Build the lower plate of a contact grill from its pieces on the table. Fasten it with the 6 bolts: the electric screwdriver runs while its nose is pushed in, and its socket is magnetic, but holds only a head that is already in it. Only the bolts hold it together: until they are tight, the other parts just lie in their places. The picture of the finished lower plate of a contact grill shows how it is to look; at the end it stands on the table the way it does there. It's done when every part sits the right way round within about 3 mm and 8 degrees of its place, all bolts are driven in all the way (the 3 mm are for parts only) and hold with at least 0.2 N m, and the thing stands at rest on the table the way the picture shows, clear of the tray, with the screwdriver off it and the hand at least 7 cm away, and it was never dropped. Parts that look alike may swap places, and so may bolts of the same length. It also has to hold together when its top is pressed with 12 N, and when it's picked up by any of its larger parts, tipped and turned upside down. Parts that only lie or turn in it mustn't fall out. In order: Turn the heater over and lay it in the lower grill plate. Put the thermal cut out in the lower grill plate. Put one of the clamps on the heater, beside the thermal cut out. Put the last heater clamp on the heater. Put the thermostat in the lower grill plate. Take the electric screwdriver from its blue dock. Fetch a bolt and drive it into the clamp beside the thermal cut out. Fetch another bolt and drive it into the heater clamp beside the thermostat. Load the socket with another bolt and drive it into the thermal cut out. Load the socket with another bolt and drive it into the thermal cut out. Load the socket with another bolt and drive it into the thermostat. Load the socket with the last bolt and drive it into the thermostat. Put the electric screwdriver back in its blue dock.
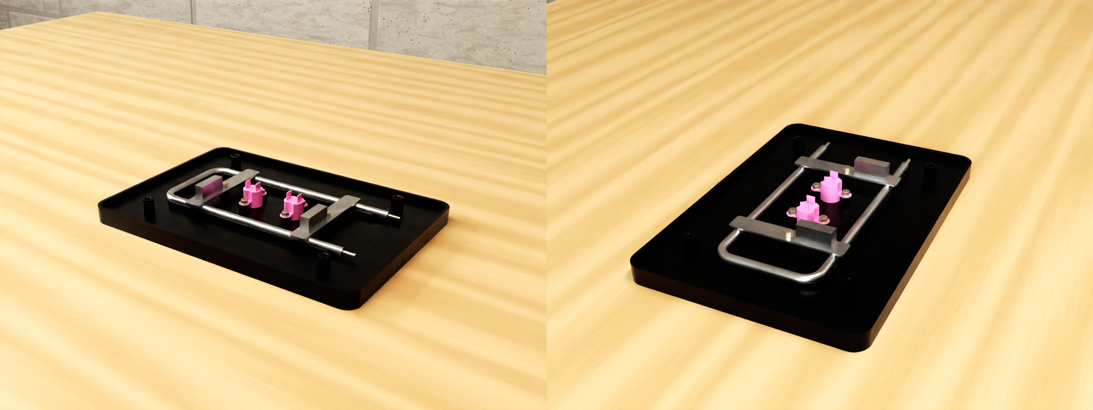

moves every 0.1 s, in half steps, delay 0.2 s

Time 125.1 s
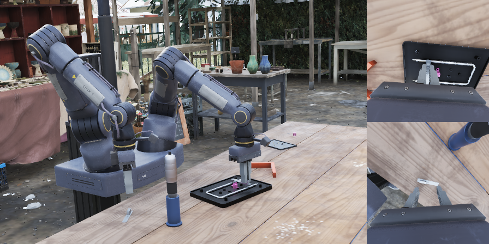C512 R448627593501600500518500402045e394515611 L543642636500600499423500436007e483539663

L500500502
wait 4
L500502502
L499504504
L499504504
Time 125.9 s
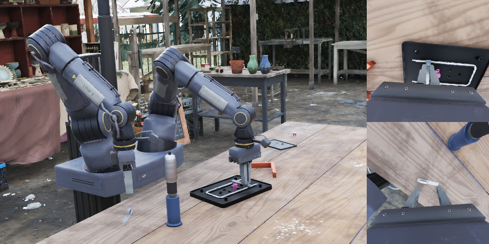C512 R448627593501600500518500402045e394515611 L542643636500600500423500436007e483540663

L500502502
L500498502
hold
hold
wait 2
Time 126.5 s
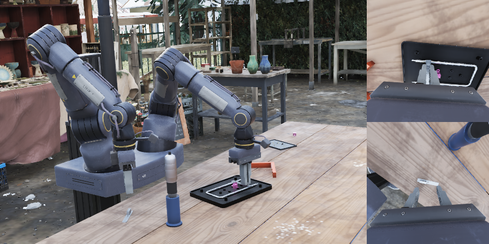C512 R448627593501600500518500402045e394515610 L542644636500600500423500436007e483540663

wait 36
L502498500500500500514
L502498500500500500509
hold
hold
hold
hold
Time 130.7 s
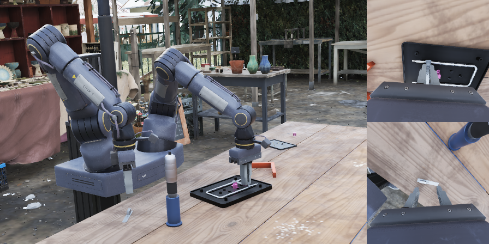C512 R448627593501600500518500402045e394515611 L543643636500600500423500436008e484540662

L500500502500500500510
L499494504
L499488504
L500478502
L500470502
